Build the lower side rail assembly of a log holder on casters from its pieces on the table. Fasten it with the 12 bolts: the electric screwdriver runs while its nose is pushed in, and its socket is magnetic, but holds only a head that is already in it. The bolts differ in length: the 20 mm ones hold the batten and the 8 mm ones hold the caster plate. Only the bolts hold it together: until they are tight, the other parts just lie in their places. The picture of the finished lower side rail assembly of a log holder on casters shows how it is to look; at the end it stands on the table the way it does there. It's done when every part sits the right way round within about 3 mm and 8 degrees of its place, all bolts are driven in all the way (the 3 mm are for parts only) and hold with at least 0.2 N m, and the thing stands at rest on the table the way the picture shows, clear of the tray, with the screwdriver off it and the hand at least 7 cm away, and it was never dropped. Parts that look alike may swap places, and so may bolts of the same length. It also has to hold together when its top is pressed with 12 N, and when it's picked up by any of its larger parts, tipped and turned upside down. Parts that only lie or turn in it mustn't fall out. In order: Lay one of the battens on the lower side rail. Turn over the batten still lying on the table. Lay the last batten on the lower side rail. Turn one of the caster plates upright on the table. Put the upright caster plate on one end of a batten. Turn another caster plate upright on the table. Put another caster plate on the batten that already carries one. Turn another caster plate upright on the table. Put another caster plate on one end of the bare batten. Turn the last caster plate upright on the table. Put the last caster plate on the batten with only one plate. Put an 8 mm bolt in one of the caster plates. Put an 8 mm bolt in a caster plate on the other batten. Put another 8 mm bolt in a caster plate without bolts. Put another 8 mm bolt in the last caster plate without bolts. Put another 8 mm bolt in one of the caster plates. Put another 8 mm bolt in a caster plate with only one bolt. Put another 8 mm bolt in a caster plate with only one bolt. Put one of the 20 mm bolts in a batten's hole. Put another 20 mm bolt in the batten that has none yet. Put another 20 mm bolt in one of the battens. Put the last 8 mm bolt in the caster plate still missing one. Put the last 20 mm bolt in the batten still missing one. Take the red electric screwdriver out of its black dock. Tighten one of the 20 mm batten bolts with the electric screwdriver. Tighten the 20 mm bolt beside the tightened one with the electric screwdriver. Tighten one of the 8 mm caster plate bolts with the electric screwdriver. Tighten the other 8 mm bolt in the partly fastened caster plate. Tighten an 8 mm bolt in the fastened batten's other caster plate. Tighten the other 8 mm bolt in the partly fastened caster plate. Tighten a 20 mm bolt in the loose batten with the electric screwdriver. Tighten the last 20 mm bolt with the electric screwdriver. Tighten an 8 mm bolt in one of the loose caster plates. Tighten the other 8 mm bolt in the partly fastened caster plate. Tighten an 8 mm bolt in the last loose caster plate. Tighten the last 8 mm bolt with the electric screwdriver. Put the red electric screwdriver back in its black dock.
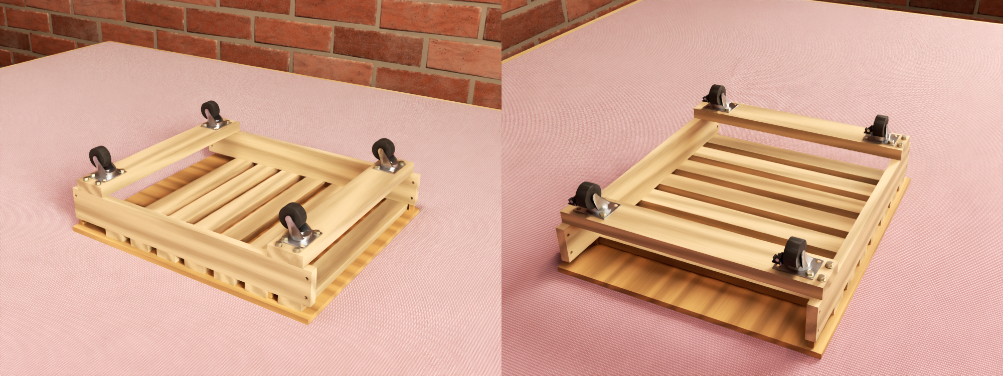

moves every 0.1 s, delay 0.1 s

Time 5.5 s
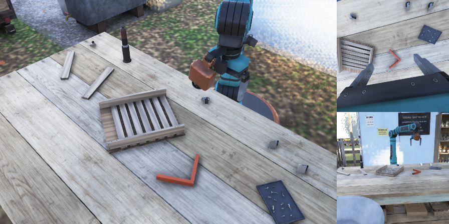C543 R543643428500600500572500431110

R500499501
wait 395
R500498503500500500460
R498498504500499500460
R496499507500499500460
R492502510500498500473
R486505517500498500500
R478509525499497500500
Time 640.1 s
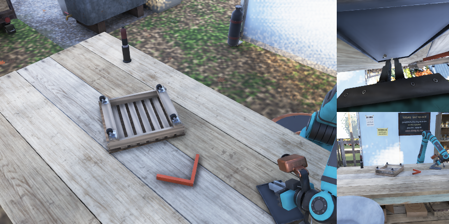C543 R590718393466559573410500457010

hold
hold
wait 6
R500499501500500500497
R500499501500500500506
R500499501500500500506
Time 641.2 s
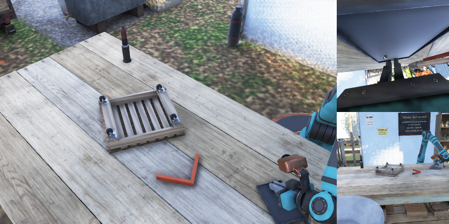C543 R590718393466559573410500457007

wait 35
R500499501500500500490
R500497501
R500495501
R500490503499500500500
R500485504498500499500
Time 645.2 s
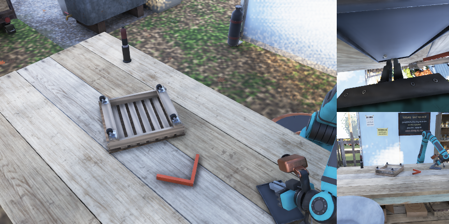C543 R590718393466559573409500457006

R498476508496500499500
R496466513494500498500
R494455519492501498500
R493447524491501497500
R490445528491501497500
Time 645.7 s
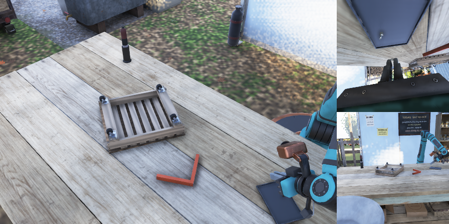C543 R588704398468566568409499458006

R487445530490500497500
R480449533490501497500
R474454535490501497500
R465464536491501497500
R458475536491500497500
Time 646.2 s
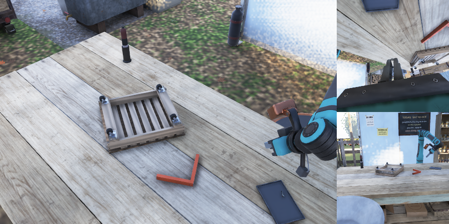C543 R580681412473578557409498460006

R451485534491500497500
R447492532491501497500
R444496529491501497500
R443498526491501497500
R442499522491501497500
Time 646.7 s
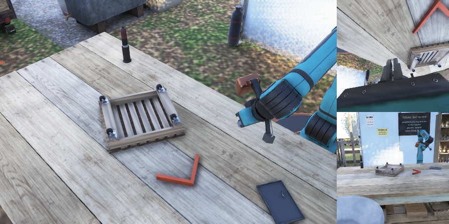C543 R556675427479587545408498461006

R441499520490501497500
R440500518490501497500
R439501517490501497500
R439501516491501497500
R439501515491501497500
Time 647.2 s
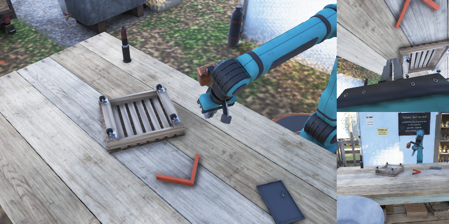C543 R529676436485594530407497463006

R439500514491501497500
R439500514490501497500
R439501513490501497500
R439502512491501497500
R440505511491501497500
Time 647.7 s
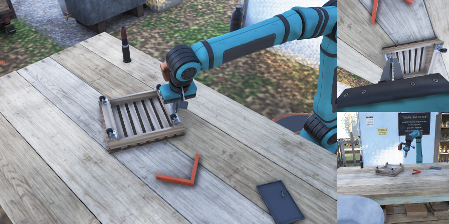C543 R501676443491598516406497465006

R441508510491501497500
R441512510490501496500
R442515508490501496500
R442520508490501496500
R444524506491501497500
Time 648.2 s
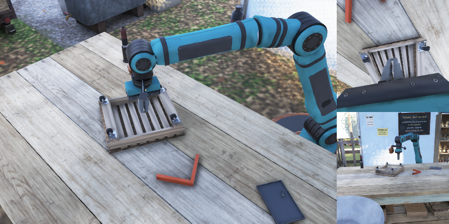C543 R473682447498600501406498467006

R448526505491501497500
R454525503491501496500
R463523501491501496500
R473520500491501497500
R484517499493501498500
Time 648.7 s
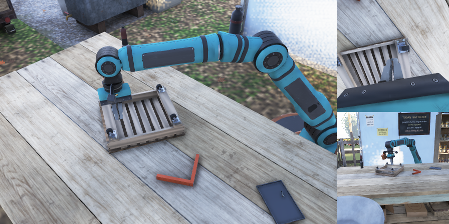C543 R451694449504599487405500469006

R492513498495501498500
R497510498497501499500
R499508498
R501505499
R502504499
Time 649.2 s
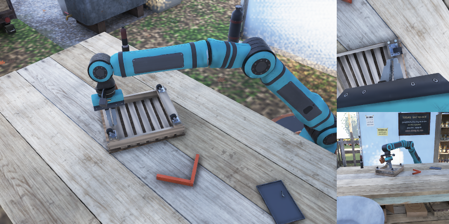C543 R447700448506598480405500470006

R502502499
hold
hold
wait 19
R502499499
R502500498
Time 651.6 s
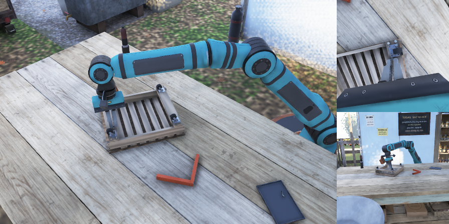C543 R447701448506598480405500470006

R503500496
R503501496
R503500496
R502500498
R501500498
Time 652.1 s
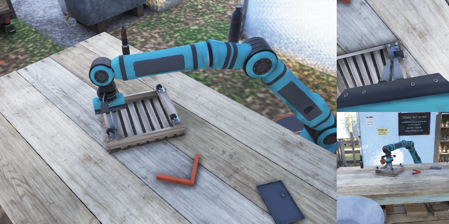C543 R448702447506598480405500470006

R501500499
hold
R502499500
R502499500
hold
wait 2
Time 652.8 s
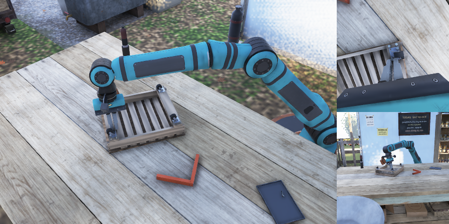C543 R448703446506598480405500470006

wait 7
R501499500
R501500500
R501501501
R501501501
R501501501
R501501500
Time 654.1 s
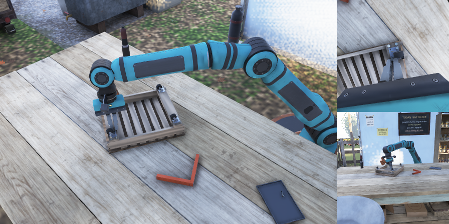C543 R448704446506598480405500470006

R501501501
R501501501
hold
R501501500
hold
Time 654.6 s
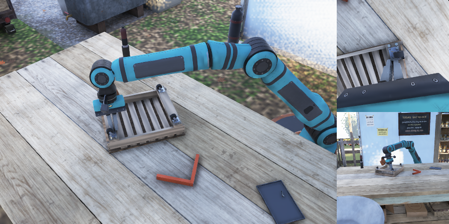C543 R448705447506598480405499470006

hold
hold
R501500500
hold
hold
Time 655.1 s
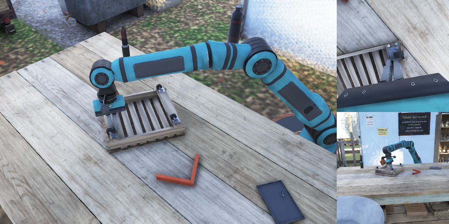C543 R448705447506598480405500470006

hold
hold
hold
hold
hold
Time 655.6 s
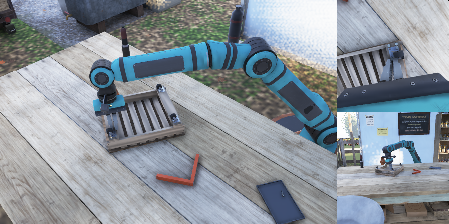C543 R448705447506598480405500470006

hold
hold
hold
R501500500499500499500
R501499500496500499500
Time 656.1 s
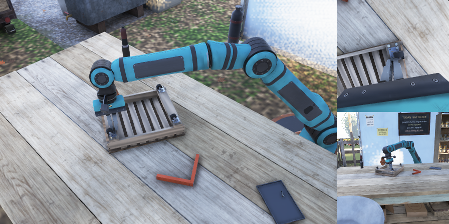C543 R448705447506598480405500470006

R501499500494500498500
R501498500494500498500
R501499501495500498500
hold
R501499500
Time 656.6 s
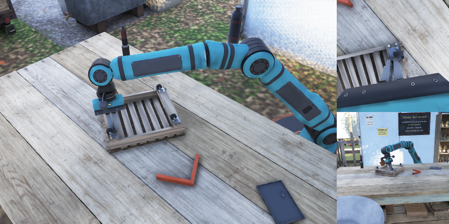C543 R448705447509596472405500470006

R501499500500500500514
R501499500500500500504
hold
hold
hold
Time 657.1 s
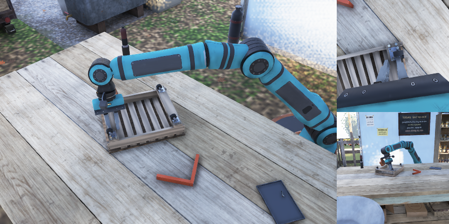C543 R448705447509595472405500470019

hold
hold
R501498501
R501497501
R501494503
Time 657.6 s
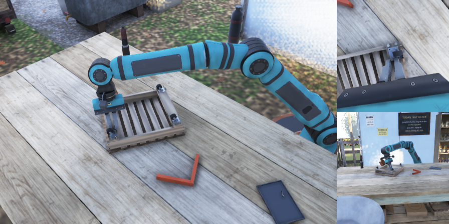C543 R447705447509595472405500470010

R501491504
R500489505
R500490504
R500493503
hold
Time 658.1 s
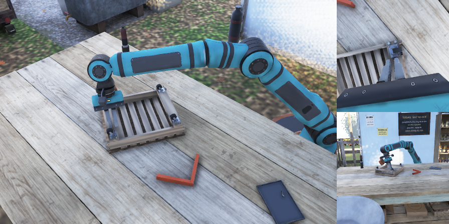C543 R447701449509596472405500470010

R501497501
hold
hold
hold
hold
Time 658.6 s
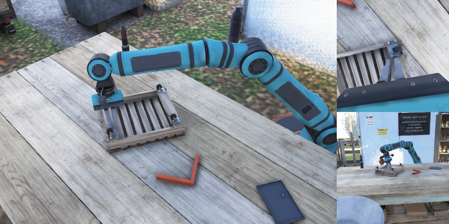C543 R447701449509596472405500470010

hold
hold
hold
hold
hold
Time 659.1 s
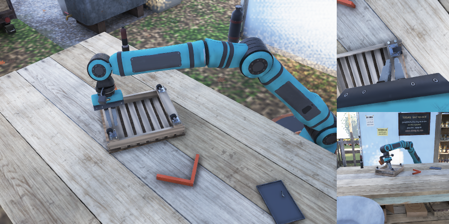C543 R447701449509596472405500470010

hold
hold
hold
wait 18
R501495500
R502492499
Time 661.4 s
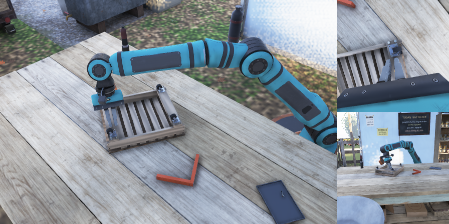C543 R447701449509596472405500470010

R505488498502501501500
R510484496503501501500
R521479492505501501500
R532476488507502501500
R544476483509503501500
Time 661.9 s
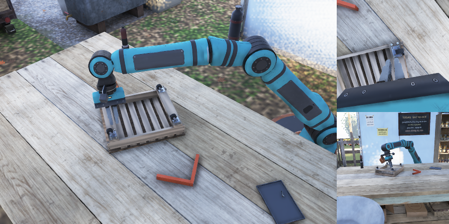C543 R451695447508597476404501471010

R551478480510503502500
R555482478511503502500
R556486477511503501500
R557490477511503501500
R557493476510503501500
